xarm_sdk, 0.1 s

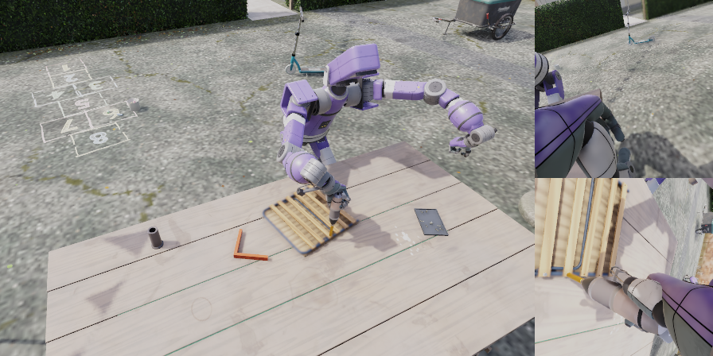R 668 -306 186, 72 27 -64, -61 68 -40, 0, tips 70 93 79, 21 42 88, 5 40 76, -13 43 49. L 498 493 80, 5 31 -95, 99 9 8, 4, tips 18 -33 106, 18 -61 108, 7 -44 74, -10 -40 66. Base. Camera 1320 -912 1063, -70 31 -64, 42 91 -1
right.set_servo_cartesian([668.5, -306.0, 186.3, -147.6, 40.9, -115.2])
right.set_gripper_position(0)
right.move_thumb(70.0, 93.1, 79.0)
right.move_index(21.1, 41.7, 88.4)
right.move_middle(4.6, 39.7, 75.6)
right.move_ring(-13.2, 43.4, 49.5)
left.set_servo_cartesian([498.1, 493.3, 79.9, 175.1, -17.7, 96.5])
left.set_gripper_position(36)
left.move_thumb(17.7, -33.3, 106.2)
left.move_index(18.0, -61.0, 107.7)
left.move_middle(6.6, -43.7, 74.1)
left.move_ring(-9.9, -40.4, 65.8)
base.move(0.0, 0.0, 0.0)

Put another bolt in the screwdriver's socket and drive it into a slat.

right.set_servo_cartesian([668.4, -306.1, 183.2, -147.7, 40.8, -115.3])
right.move_thumb(64.6, 95.4, 80.7)
right.move_index(21.2, 40.2, 82.5)
right.move_middle(5.0, 41.1, 69.3)
right.move_ring(-12.3, 45.6, 47.3)
left.set_gripper_position(38)
left.move_thumb(17.7, -33.1, 106.3)
left.move_index(17.8, -60.9, 107.6)
left.move_middle(6.5, -43.8, 74.3)
